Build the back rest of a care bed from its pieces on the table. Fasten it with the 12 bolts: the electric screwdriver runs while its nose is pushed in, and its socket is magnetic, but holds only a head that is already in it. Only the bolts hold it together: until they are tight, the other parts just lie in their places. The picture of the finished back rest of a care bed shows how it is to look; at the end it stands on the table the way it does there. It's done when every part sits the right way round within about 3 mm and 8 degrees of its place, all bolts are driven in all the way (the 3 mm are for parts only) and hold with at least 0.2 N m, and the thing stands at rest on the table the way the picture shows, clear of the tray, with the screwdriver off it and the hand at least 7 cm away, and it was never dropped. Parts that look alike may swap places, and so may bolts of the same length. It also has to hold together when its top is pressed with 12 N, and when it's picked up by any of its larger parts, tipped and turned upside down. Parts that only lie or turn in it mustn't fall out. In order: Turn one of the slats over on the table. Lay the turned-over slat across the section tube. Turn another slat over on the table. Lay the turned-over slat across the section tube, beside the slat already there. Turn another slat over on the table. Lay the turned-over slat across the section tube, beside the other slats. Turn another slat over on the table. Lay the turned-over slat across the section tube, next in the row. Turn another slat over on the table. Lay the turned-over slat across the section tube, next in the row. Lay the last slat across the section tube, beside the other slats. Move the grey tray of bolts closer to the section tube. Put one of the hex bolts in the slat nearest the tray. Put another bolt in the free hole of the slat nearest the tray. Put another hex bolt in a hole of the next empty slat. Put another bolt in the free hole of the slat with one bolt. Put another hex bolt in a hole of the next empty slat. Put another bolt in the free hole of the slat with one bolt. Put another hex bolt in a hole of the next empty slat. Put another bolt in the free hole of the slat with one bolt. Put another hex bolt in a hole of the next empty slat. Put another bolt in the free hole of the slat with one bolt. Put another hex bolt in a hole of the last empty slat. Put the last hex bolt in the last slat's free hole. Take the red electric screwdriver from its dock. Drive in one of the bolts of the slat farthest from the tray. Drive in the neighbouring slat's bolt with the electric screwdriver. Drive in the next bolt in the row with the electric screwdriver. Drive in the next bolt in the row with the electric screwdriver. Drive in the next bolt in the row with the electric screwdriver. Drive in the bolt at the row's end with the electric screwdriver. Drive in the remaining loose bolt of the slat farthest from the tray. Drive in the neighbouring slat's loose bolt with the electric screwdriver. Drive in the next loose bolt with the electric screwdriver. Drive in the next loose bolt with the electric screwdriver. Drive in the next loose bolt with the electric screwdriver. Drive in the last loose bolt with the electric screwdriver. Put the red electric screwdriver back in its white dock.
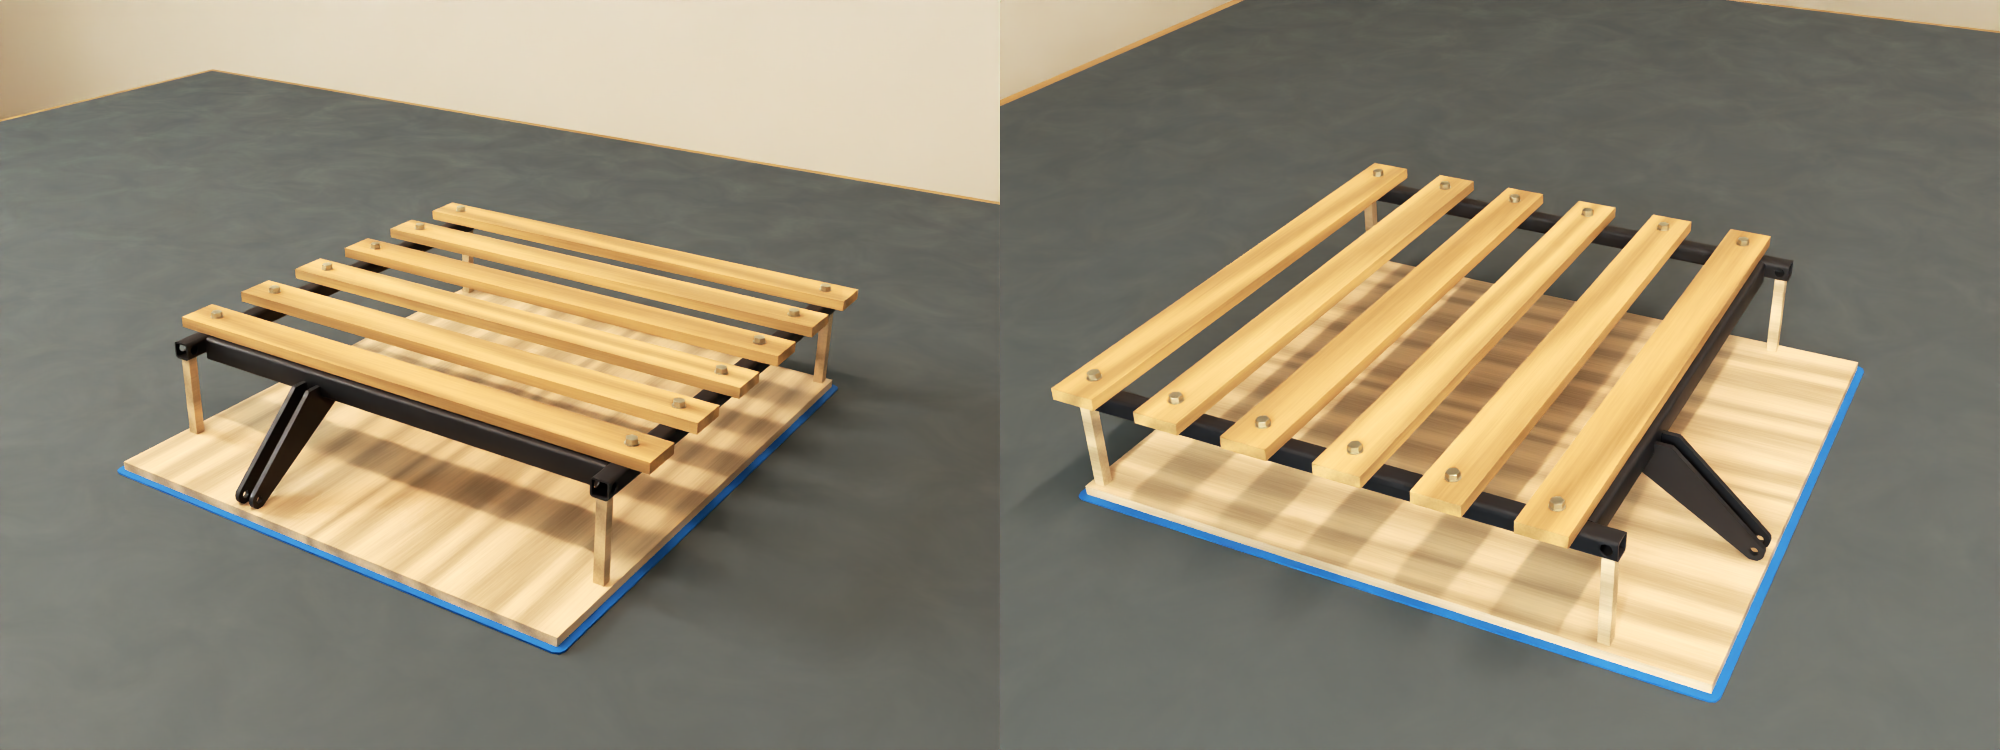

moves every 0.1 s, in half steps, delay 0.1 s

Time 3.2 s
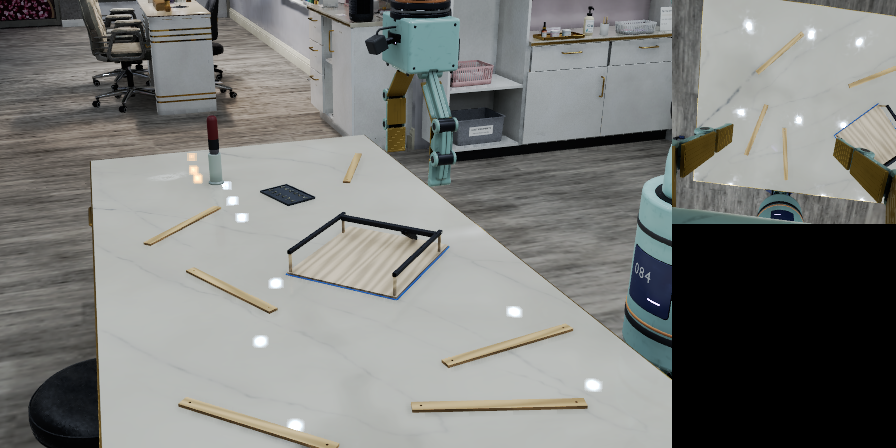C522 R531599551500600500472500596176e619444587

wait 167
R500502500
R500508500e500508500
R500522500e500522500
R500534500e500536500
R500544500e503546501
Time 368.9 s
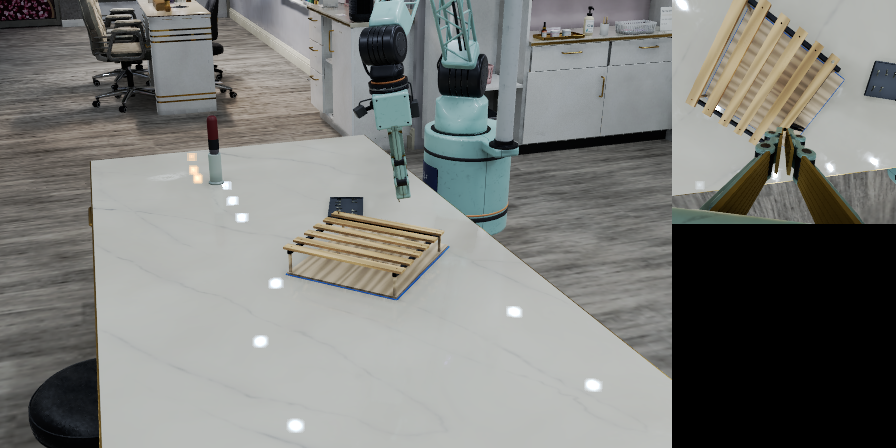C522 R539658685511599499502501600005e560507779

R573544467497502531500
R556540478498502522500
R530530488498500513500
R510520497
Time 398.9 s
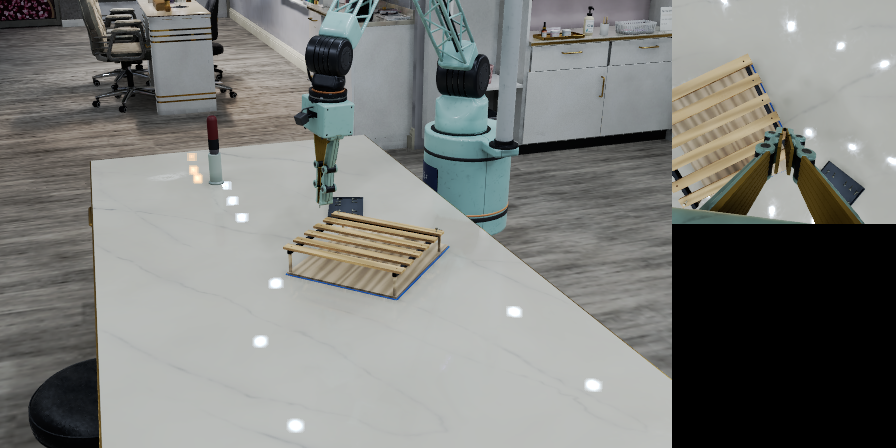C522 R490666697493600501452495587005e543513780

R500510500496498502500
hold
hold
hold
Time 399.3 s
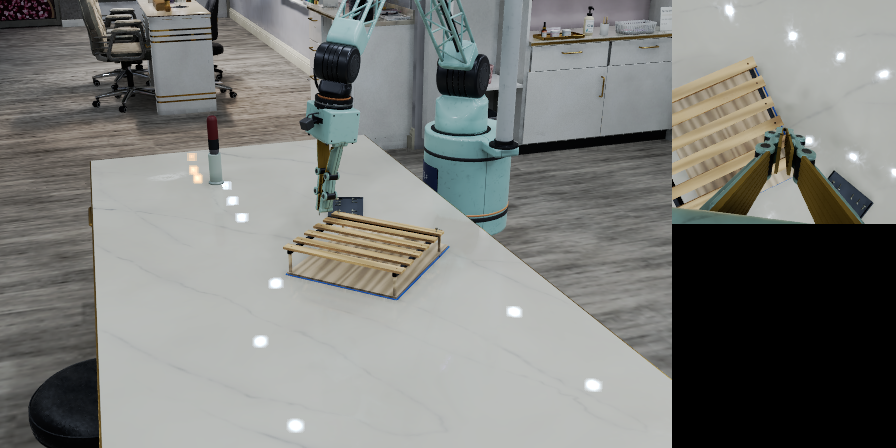C522 R490668696490599498450497587005e544513780

R500502500
hold
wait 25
R505502504
R509504509
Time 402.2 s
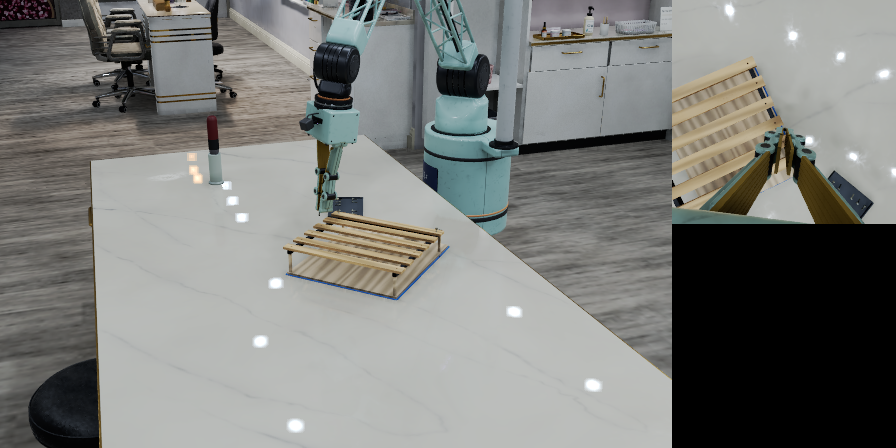C522 R490669696490599498450496587005e544513780

R516504512
R521506514
R524508514
R520508512
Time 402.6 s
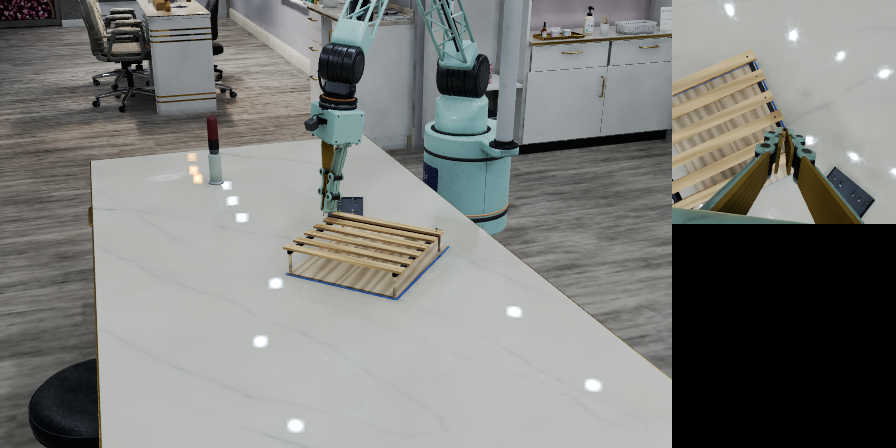C522 R494670699490599498450497587005e546511781

R515508510
R507508505
R501506502
R500504500
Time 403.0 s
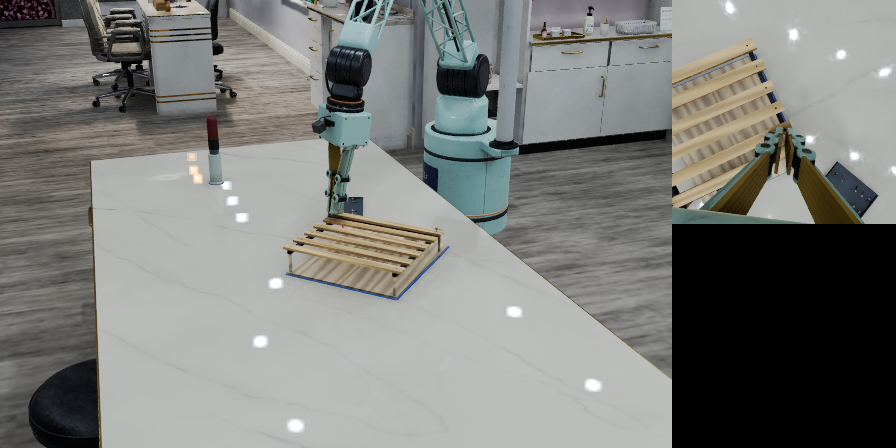C522 R497672701490599498450496587005e547510781

hold
hold
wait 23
R500502500
R500504500
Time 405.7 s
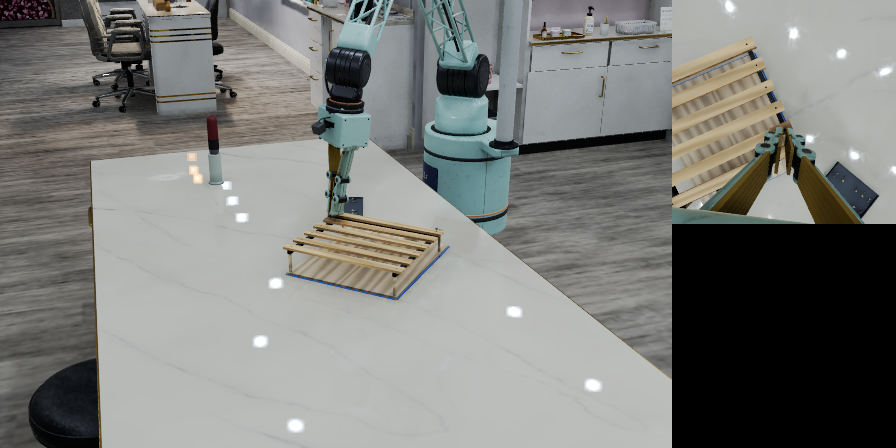C522 R497672701490599498450496587005e547511781

R500506500
R500506500
R500506500
hold
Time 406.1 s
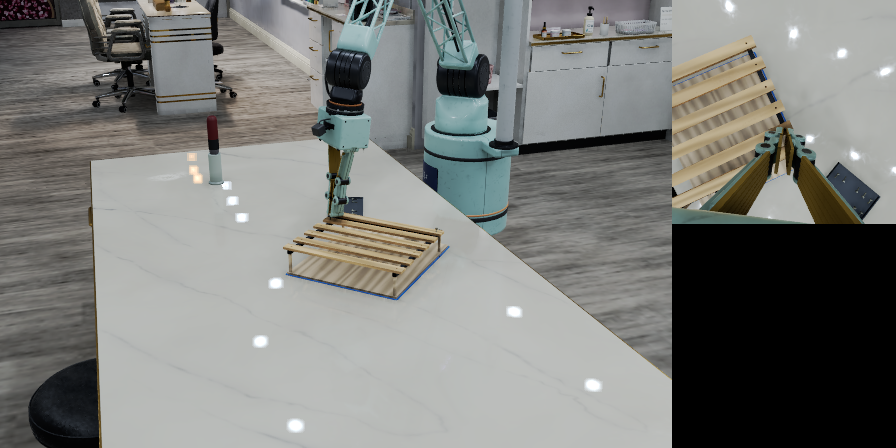C522 R497673700490599498450496587005e547511781

hold
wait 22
R499504498
hold
R500504500
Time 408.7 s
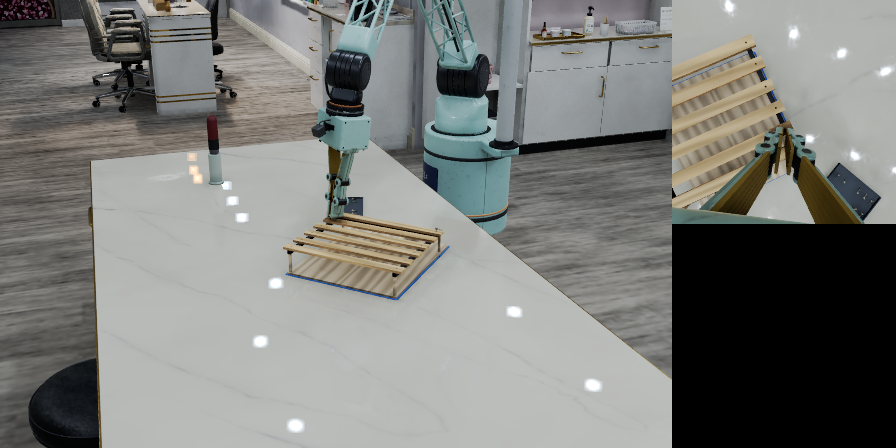C522 R497674700490599498450497587005e547511780

R500502500
R500504500
hold
R501502502
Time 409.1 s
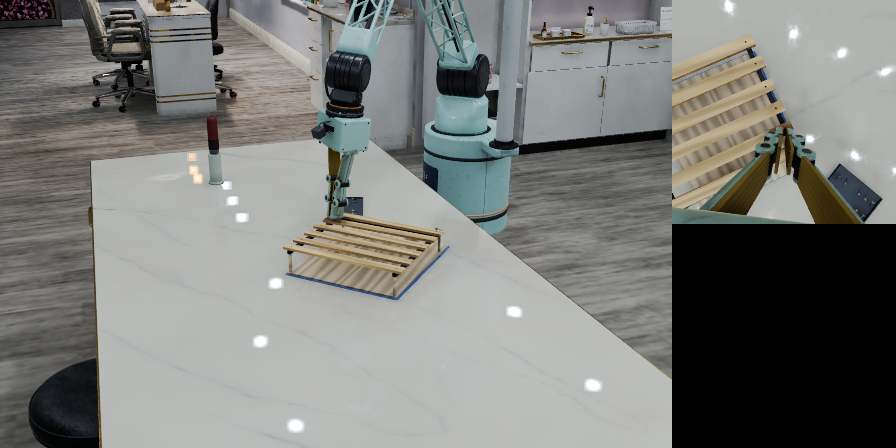C522 R497675700490600498450496587005e547512780

hold
hold
hold
hold
hold
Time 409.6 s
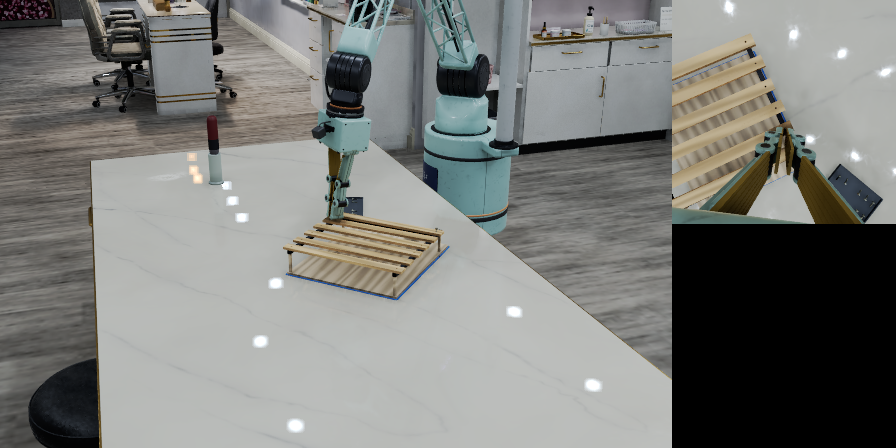C522 R497675700490599498450497587005e547512780

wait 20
R500502500
R500500500502500499514
R500500500502500499505
hold
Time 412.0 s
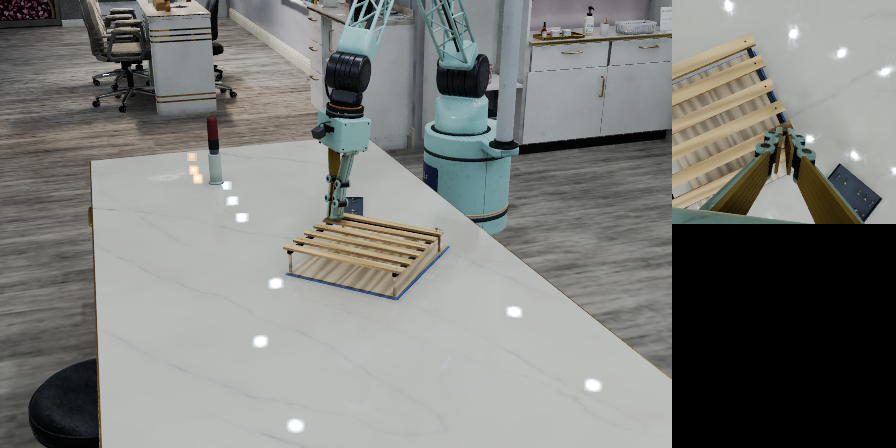C522 R497675700490600499450496587005e547512780

hold
R498498501
R498488501500502500500
R501474502501504497500
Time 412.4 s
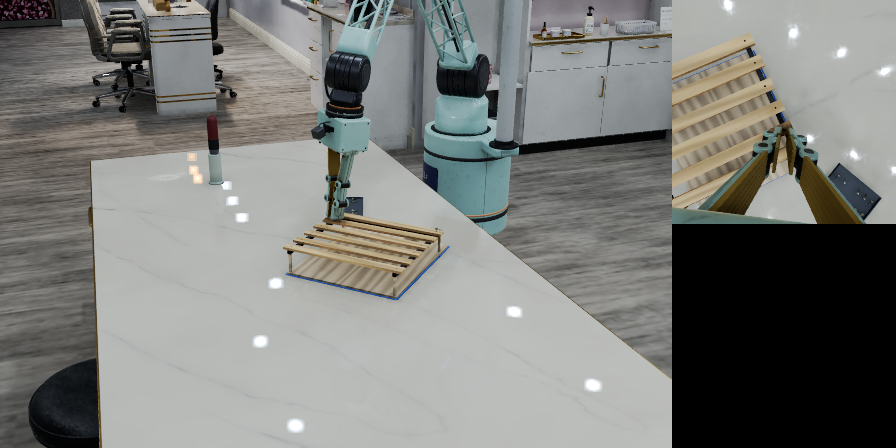C522 R497674701490600499451496587011e546512780

R502456504506506490500
R500440509508508482503
R500428512512512475500
R501422515514514472500
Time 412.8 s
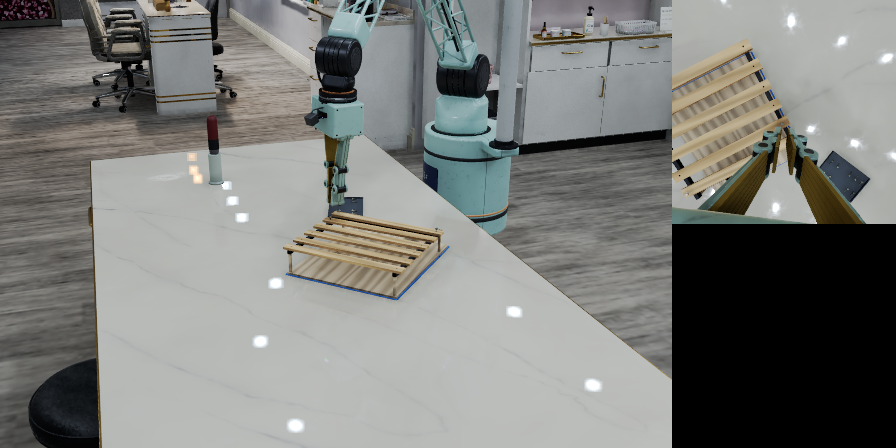C522 R497663702499600503455497589014e546510783

R504424516514514467500
R504424523512514468500
R504428532512516468500
R507440542513516465500
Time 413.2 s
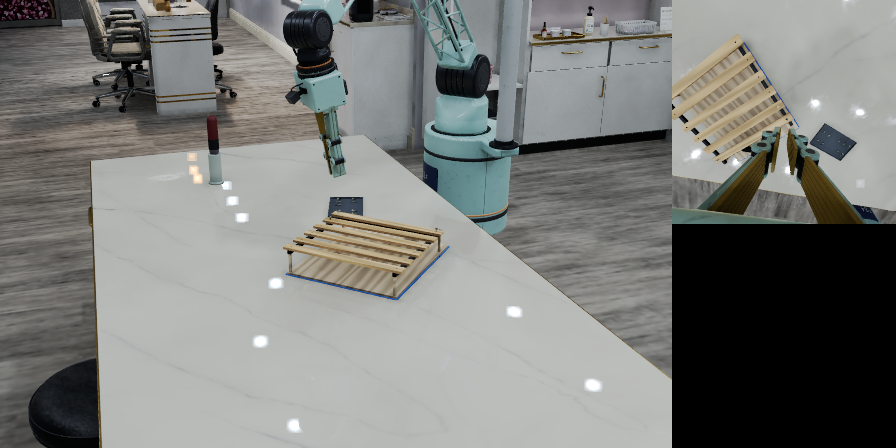C522 R498646707520597510465498593014e539510786

R509462554512514464500
R510486565510514465500
R510512568510514465500
R506534565509514463500
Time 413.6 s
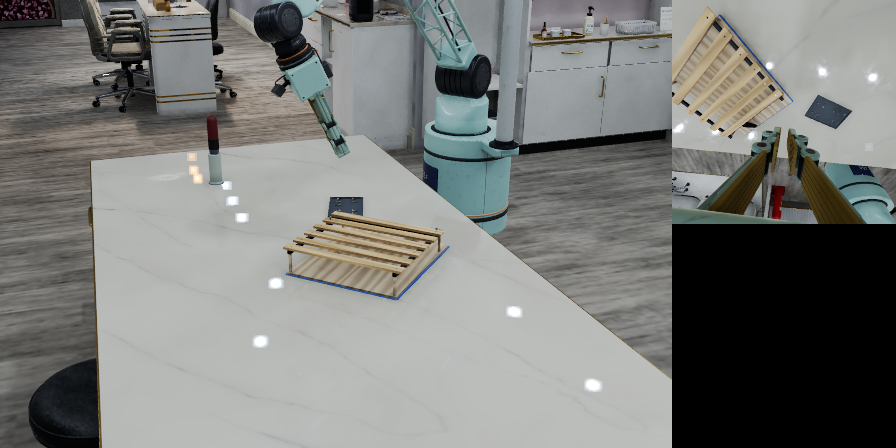C522 R500639719543589513475499597014e531511791

R503554560508514464500
R504562557508514464500
R506566553508514464500
R505566550504514466500
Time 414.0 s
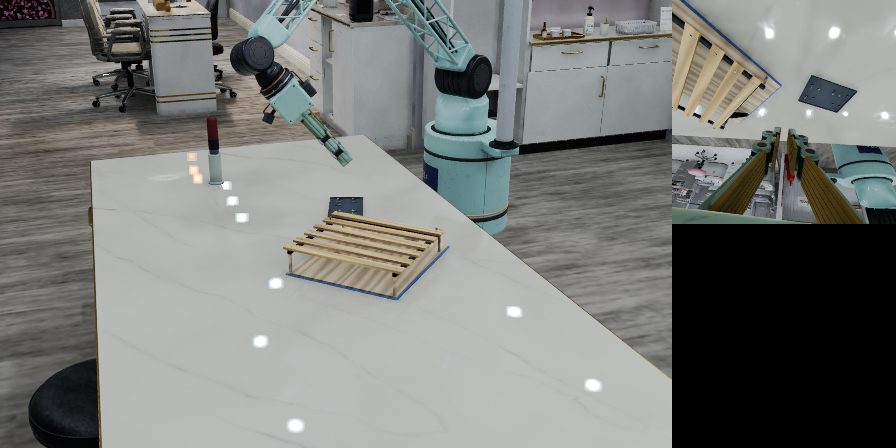C522 R501651732566575511485499599014e516520793

R506568549502514467500
R506570545502514467500
R503568539502514467500
R502568538502512467500
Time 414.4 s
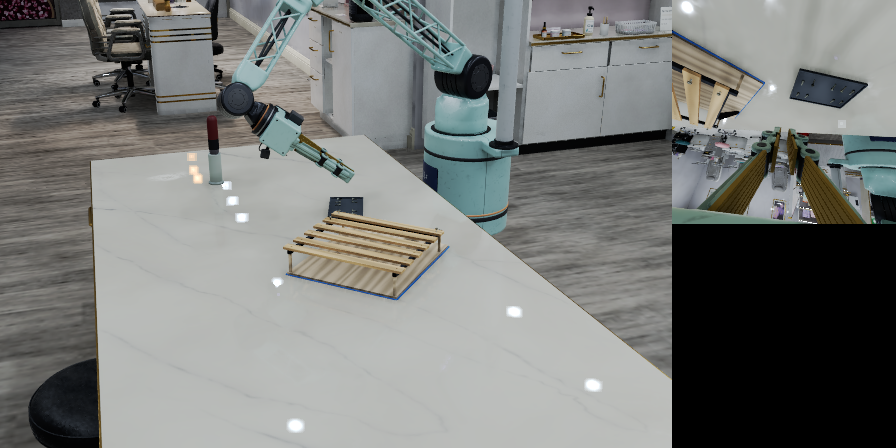C522 R503666742583556504496500600014e499534794

R504570537501512468500
R506570536500514470500
R504564532499512473500
R501556527497510479500
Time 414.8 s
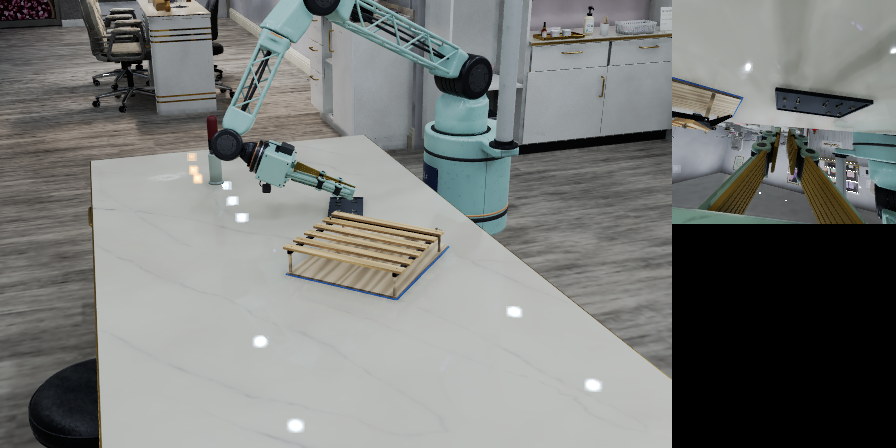C522 R504681750594534495506500600014e483554795

R501540515498506488500
R502520508500502496500
hold
R500502500501500502500
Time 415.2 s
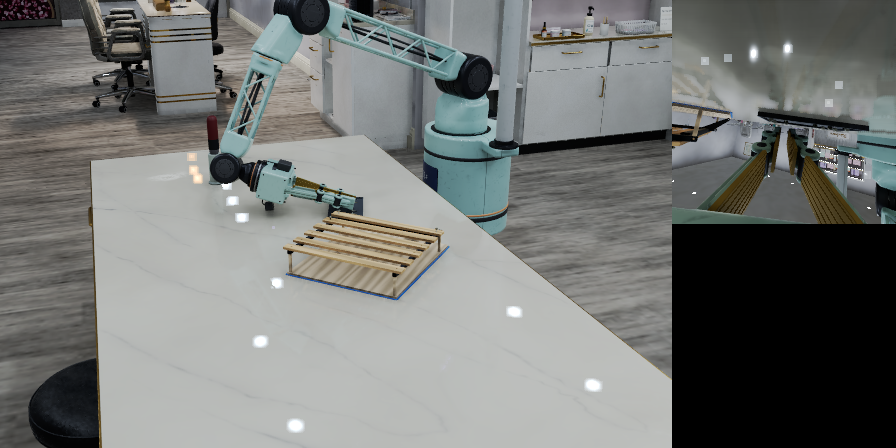C522 R504689753596525491510500600014e475567796

hold
hold
hold
hold
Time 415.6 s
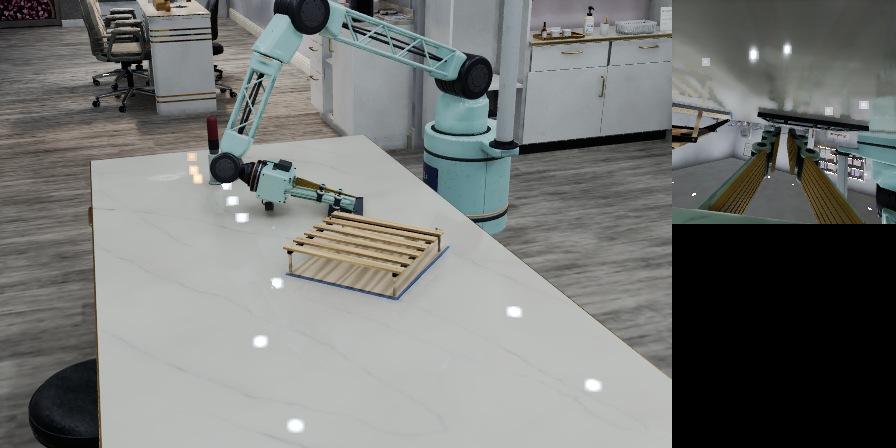C522 R504689753596526491510500600014e475567796

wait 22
R500500500500500500497
R502504504
R503508505
R502508504
R500508500
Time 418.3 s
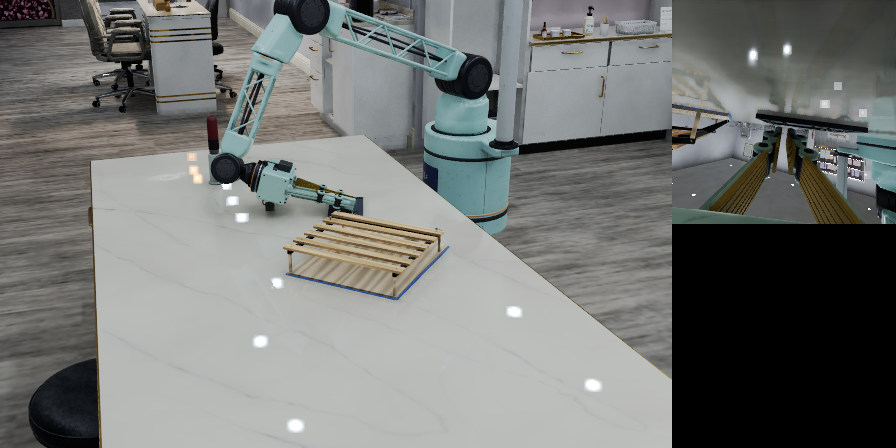C522 R504690754596526491510500600011e475567796

R500508500
R500508500
R502506499
R501504497
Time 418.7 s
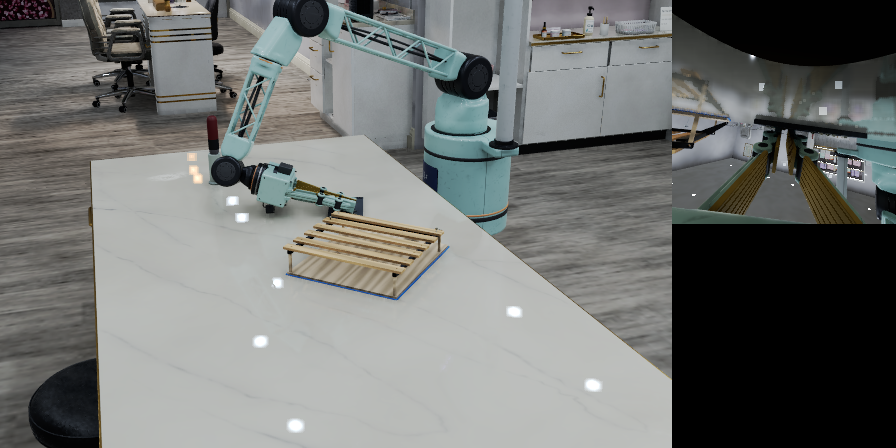C522 R504691754596526491510500600011e474568796

hold
hold
R500504500
hold
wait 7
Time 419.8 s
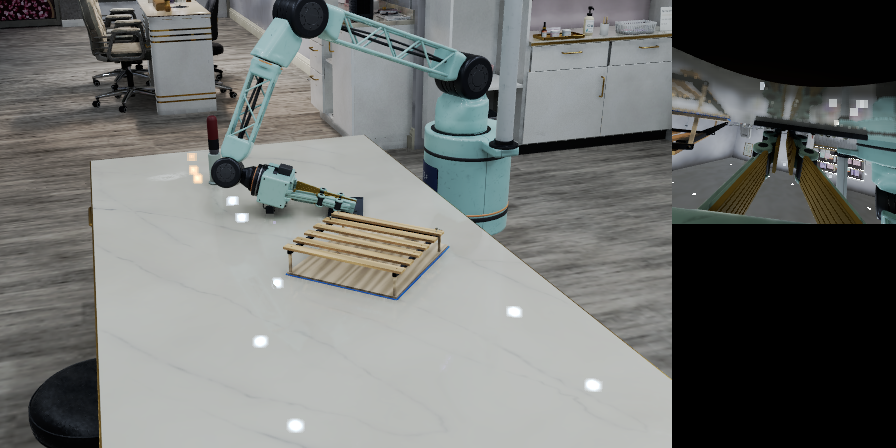C522 R504692754596525491510500600011e474569796

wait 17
R502504499501500502495
R502504499501500502495
R500504500500500500495
R500504500
hold
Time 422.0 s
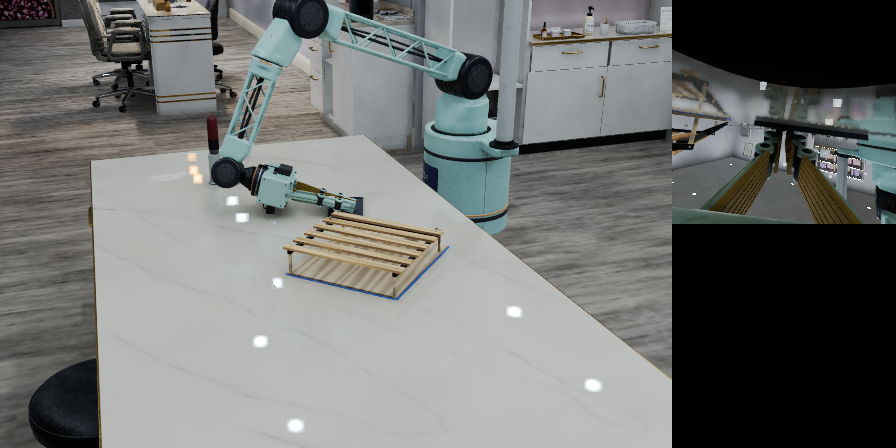C522 R505692753596525491510500600006e474569796

hold
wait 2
R500502500499500503500
hold
hold
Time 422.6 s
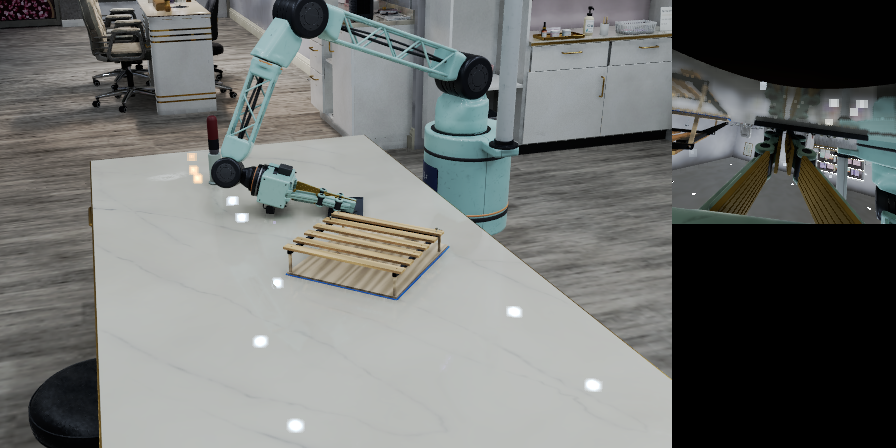C522 R505692753596525491510500600006e474569796

hold
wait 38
R500500500
R500492500501500502500
R503474496501500506500
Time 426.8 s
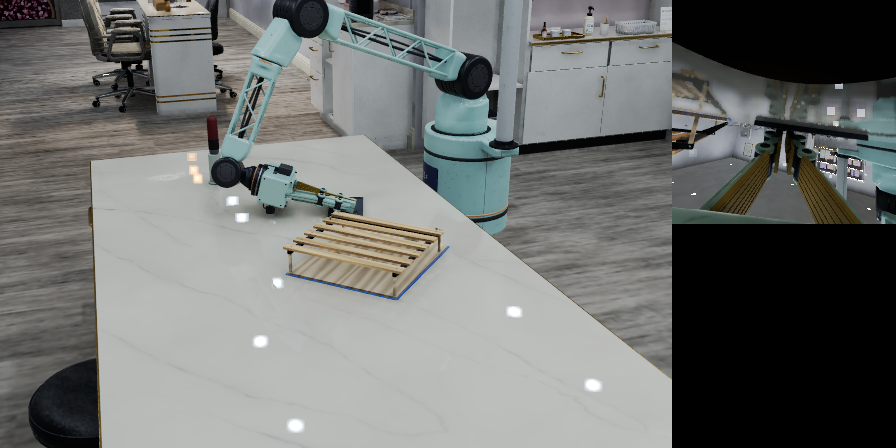C522 R505692753596526491510500600006e474569796

R507450487501500515500
R513434477503500521500
R516426466504500528500
R520426457504500532500
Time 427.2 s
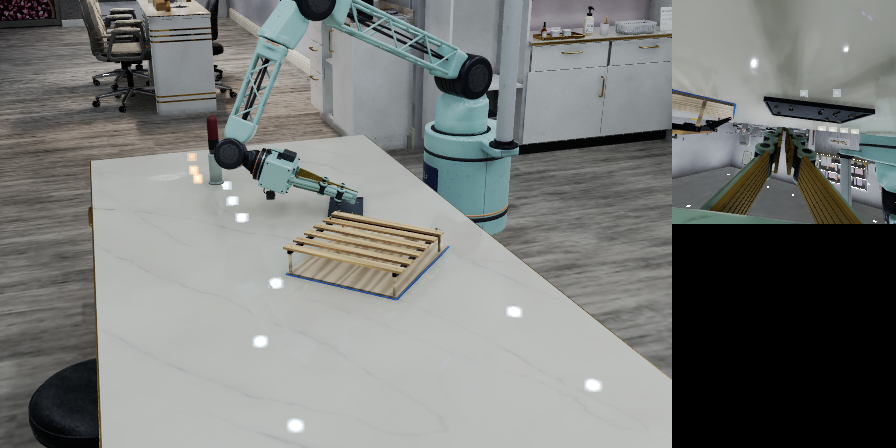C522 R506682751593534491510500599006e481555797

R526430447505500534500
R529438436506500536500
R534442429506500536500
R538444429505500534500
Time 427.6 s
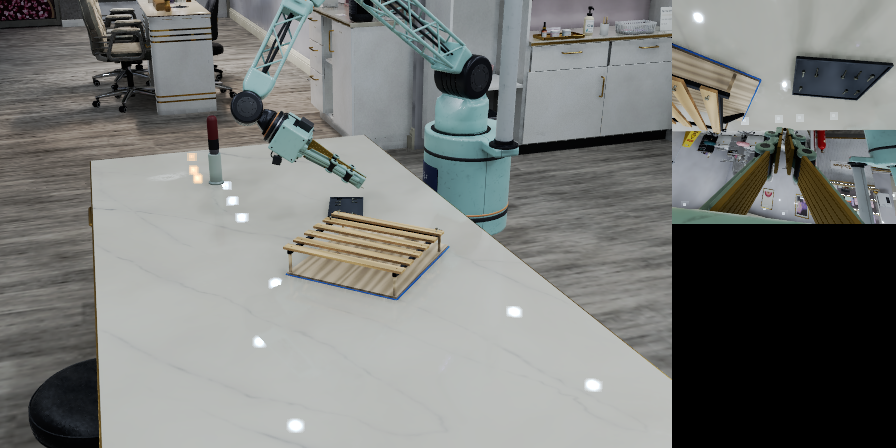C522 R511667739582557492511498599006e501530796

R539454426503500535500
R539464422503502535500
R540472419503502535500
R542480418503502535500
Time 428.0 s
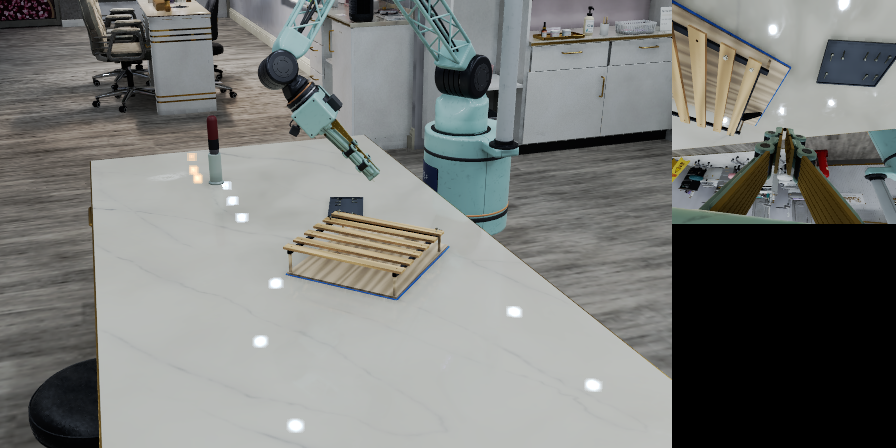C522 R520656722564577495511497599006e524514793

R543488417503502535500
R542494415503500535500
R544500414503500535500
R546504413501500536500
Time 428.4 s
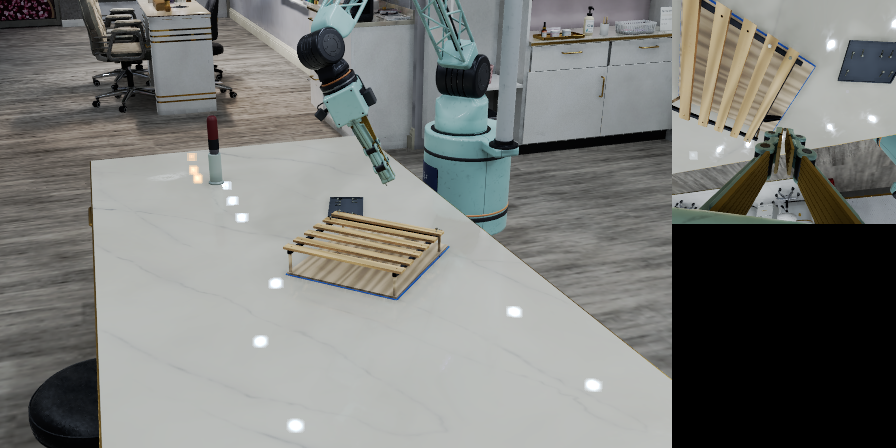C522 R529653704543590499511495599006e543508787

R547514411501500536500
R545524411503502535500
R542534418503500535500
R538538427501500536500
